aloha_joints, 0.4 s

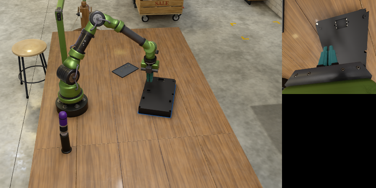R joints -40 35 -39 99 16 63 80, 438 102 845, 5 10 -99, 94 -35 1, 6. Camera 143 -1389 1902, 13 78 -61, 99 -14 3
[-0.698, 0.607, -0.682, 1.734, 0.285, 1.095, 1.398, 0.07]

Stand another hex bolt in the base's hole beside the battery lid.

[-0.829, 0.721, -0.762, 1.614, 0.007, 1.241, 1.425, 0.00]
